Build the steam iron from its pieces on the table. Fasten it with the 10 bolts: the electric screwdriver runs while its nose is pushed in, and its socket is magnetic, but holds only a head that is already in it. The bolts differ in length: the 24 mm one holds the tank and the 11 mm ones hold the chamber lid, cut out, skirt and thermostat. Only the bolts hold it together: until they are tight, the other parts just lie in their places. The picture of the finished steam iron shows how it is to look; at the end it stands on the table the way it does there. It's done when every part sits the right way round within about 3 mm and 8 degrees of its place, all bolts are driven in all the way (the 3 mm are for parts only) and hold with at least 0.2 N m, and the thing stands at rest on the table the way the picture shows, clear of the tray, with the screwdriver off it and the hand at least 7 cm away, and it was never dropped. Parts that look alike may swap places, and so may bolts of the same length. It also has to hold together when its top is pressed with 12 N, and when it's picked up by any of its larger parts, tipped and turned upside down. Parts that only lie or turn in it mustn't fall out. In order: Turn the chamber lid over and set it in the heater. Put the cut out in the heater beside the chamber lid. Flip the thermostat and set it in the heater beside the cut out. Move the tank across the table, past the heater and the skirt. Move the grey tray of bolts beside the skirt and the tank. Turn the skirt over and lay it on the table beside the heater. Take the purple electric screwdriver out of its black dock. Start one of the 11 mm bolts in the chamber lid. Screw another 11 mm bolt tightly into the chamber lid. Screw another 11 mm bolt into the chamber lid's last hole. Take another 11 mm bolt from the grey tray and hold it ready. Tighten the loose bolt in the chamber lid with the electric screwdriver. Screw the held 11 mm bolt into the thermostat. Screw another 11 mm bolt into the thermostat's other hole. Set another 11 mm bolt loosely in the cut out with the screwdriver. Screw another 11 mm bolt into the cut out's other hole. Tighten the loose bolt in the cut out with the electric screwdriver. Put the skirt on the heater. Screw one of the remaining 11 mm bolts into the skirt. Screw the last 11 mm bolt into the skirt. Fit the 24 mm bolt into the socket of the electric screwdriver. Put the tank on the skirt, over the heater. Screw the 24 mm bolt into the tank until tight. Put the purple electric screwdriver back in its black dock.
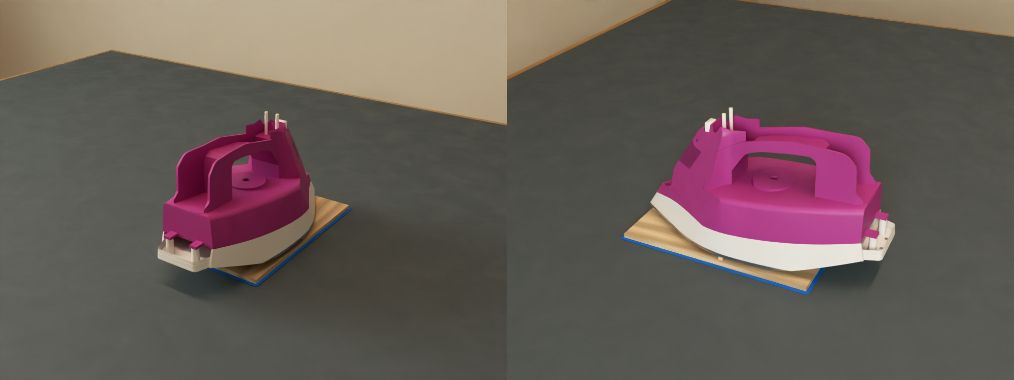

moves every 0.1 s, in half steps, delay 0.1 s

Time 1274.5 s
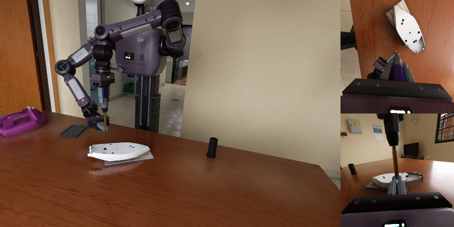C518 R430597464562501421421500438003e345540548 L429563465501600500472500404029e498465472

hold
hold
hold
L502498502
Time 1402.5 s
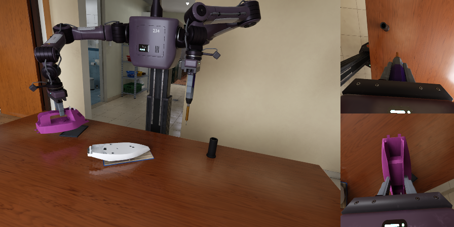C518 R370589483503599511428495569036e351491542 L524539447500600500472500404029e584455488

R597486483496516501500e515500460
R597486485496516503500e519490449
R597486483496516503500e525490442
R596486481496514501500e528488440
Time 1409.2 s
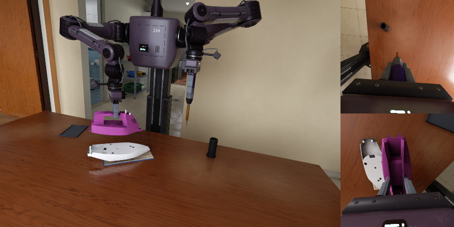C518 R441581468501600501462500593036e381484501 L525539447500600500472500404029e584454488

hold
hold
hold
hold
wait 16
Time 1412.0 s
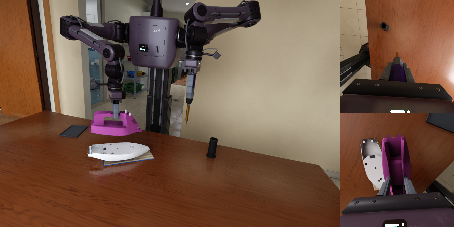C518 R442581467500600501462499593036e381484500 L525539447500600500472500404029e584454488

R521504449500500502500 Le496502497
R525506442500500502500e564488467
R527506442500500502500 Le496502497
R524502440498500502500e571492472
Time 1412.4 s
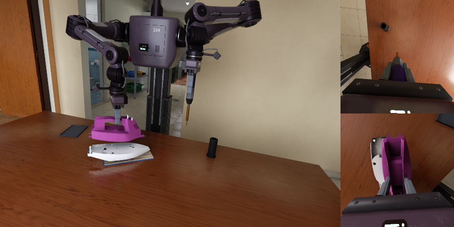C518 R447582455498600502462497593036e392484495 L525539447500600500472500404029e584454488

R520508451501498504500 Le496506499
R517506459e556506484
R508518483
R501514494
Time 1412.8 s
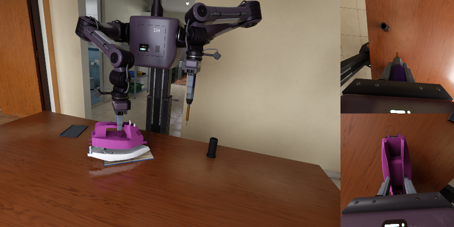C518 R451585444496600502461496592036e405484490 L525539447500600500472500404029e585454488

R497512504
hold
hold
hold
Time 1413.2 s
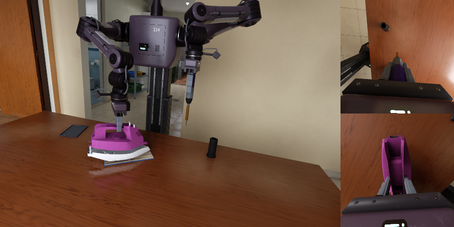C518 R451586444497600502462497592036e406485490 L524539448500600500472500404029e584454488

hold
hold
hold
hold
hold
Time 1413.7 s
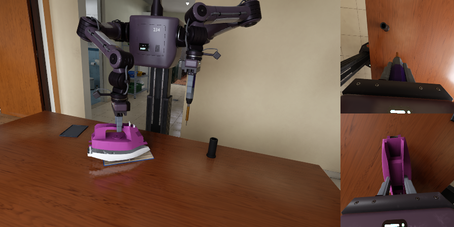C518 R451586443497600502461497592036e407485490 L525539447500600500472500404029e584454488

hold
hold
hold
hold
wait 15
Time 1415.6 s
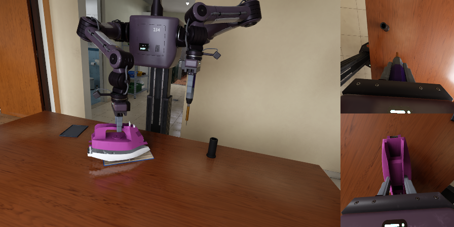C518 R451586443497600502461496592036e407485490 L525539447500600500472500404029e584454488

hold
hold
hold
hold
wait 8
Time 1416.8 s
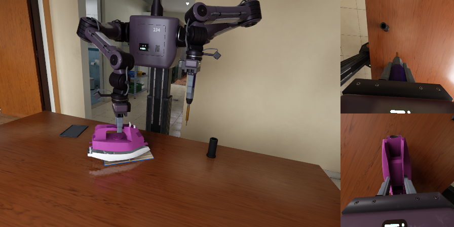C518 R451587444497600502462497592036e407485490 L525539447500600500472500404029e584454488

L499496504
hold
hold
hold
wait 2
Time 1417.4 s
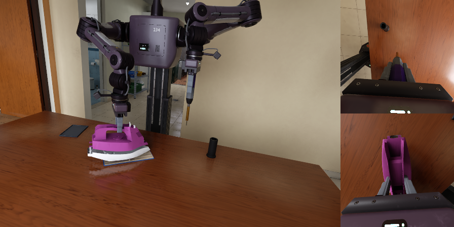C518 R451587444497600502462497592036e406485490 L525539447500600500472500404029e584454488

hold
hold
hold
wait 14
R499504506498502502500
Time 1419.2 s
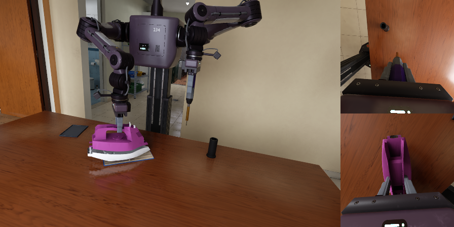C518 R451587444497600502462497592036e406485490 L525539447500600500472500404029e584454488

R501508504494504503500
R501512504492504503500
R502514502
R502516502
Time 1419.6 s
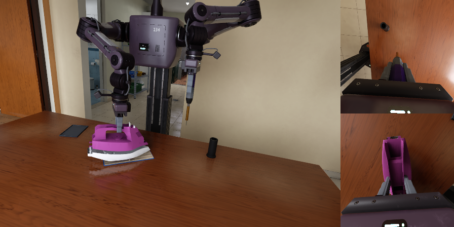C518 R451587444495600500463498593036e406485490 L525539448500600500472500404029e584454488

R504516503
R507516507
R508516511
R510514511
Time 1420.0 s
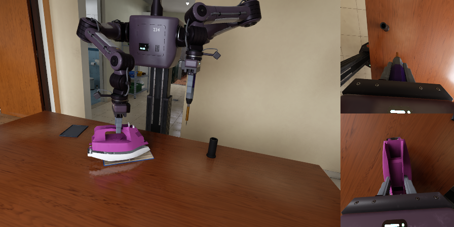C518 R450588444494600499464499593036e406486490 L525539447500600500472500404029e584454488

R511514507
R512514502
R514514500
R512512502
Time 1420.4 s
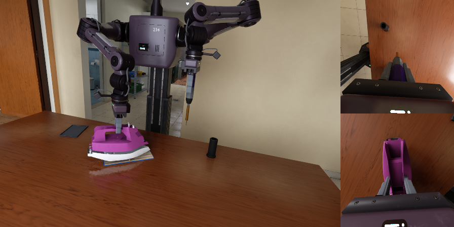C518 R450588443494600500464498593036e407486490 L525539447500600500472500404029e584454488

R511512507
R508512511
R506514513
R508514511
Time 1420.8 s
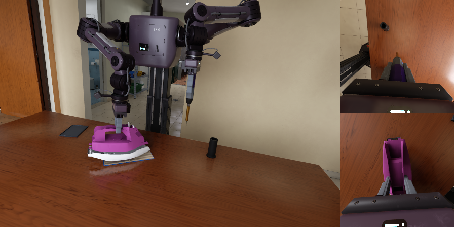C518 R450588444494600499464499593036e407486490 L525539447500600500472500404029e585454488

R511512507
R512512502
R512512498
R510512501
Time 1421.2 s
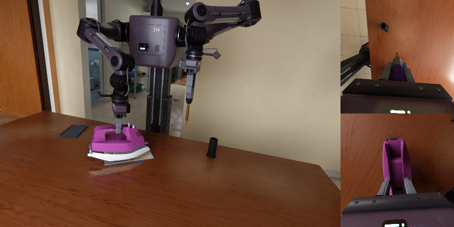C518 R450588443494600500464498593036e407486490 L525539447500600500472500404029e585454488

R509512505
R507512509
R506512513
R506512511
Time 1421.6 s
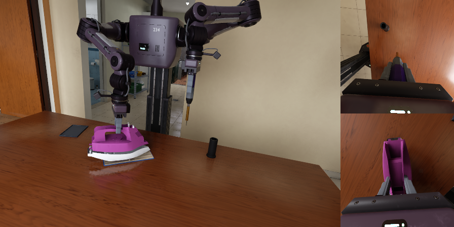C518 R450588443494600499463499593036e407486490 L525539447500600500472500404029e585454488

R507512507
R510512501
R510512499
hold
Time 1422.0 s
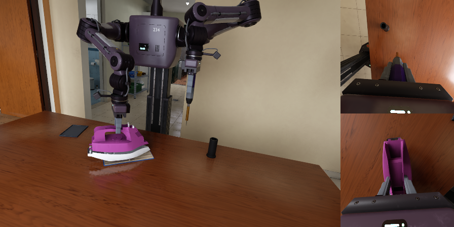C518 R450588443494600500464498593036e407486490 L525539447500600500472500404029e585454488

R509510507
R510510511
R510510513
R510512511
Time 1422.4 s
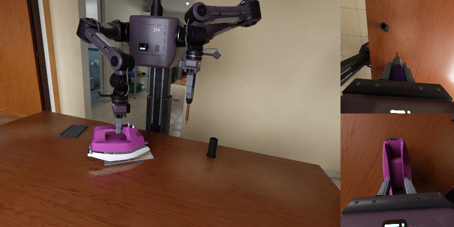C518 R450588443494600499464499593036e407486490 L525539447500600500472500404029e585454488

R511512507
R513514504
R513514504
hold
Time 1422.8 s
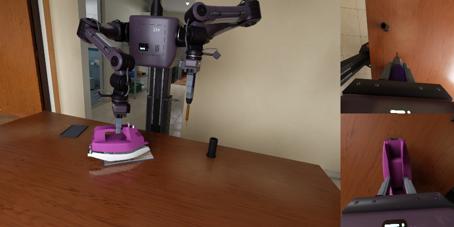C518 R450588443494600500464498593036e407486490 L525539447500600500472500404029e585454488

R511516507
hold
R511516509
hold
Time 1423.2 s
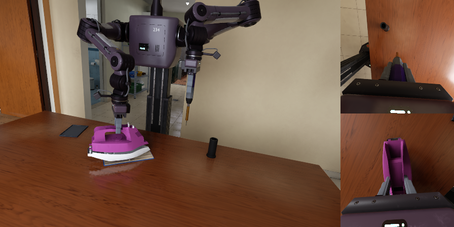C518 R450588443494600499464498593036e407486490 L525539447500600500472500404029e584454488

hold
hold
hold
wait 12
R513510506496500501500
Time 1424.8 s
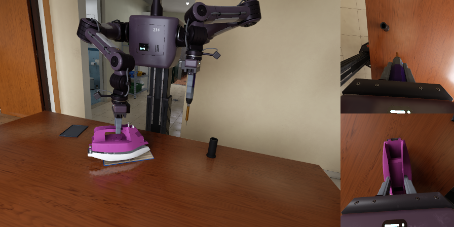C518 R450588443494600499464498593036e407486490 L525539447500600500472500404029e585454488

R511500507491502509500
R508494503490502513500
R508496499491502509500
R506498497
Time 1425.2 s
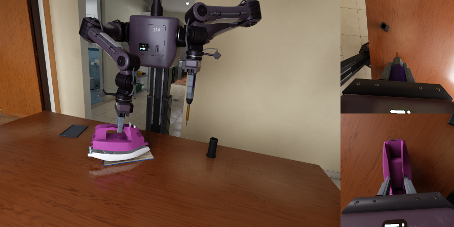C518 R452587444487599495464499593036e410485489 L525539447500600500472500404029e585454488

R500500500
R497502504
R495502509
hold
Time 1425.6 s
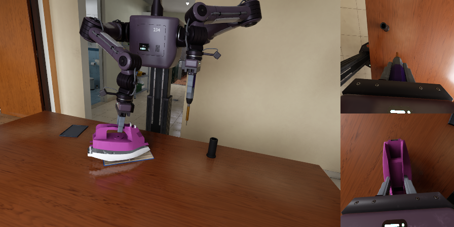C518 R451587444486599494464501593036e410485489 L525539447500600500472500404029e584454488

R498502502
R499502496
R501502494
R501500494
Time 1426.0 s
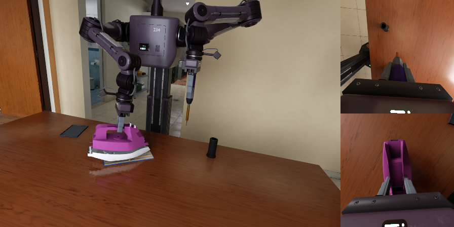C518 R451587444486599495464500593036e410485489 L525539447500600500472500404029e584454488

R498500498
R495500505
R493500507
R493500507
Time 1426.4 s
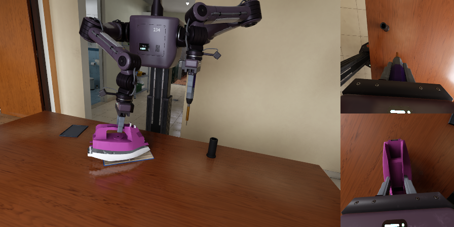C518 R451587444487599494464501593036e410485489 L525539447500600500472500404029e584454488

R496500501
R497500496
R499500492
R499500494
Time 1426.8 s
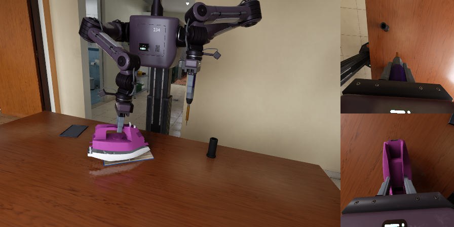C518 R451587444487599495464500593036e409485489 L525539447500600500472500404029e584454488

R498500498
R495500505
R493500507
R493500507
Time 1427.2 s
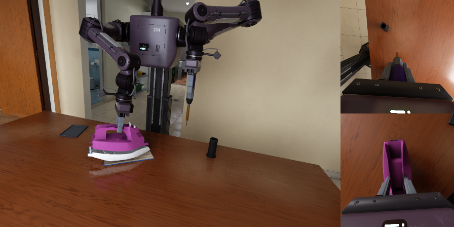C518 R451587444487599494464501593036e409485489 L525539447500600500472500404029e584454488

R499498504
R504498499
R508500497
hold
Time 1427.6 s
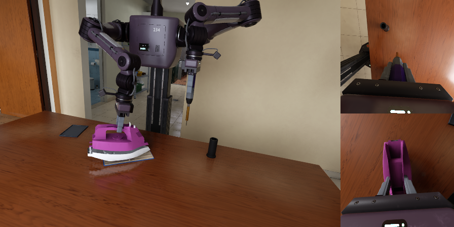C518 R451587444486599495464500593036e409485489 L525539447500600500472500404029e584454488

R502500502
R501502504
R501502506
R501508506
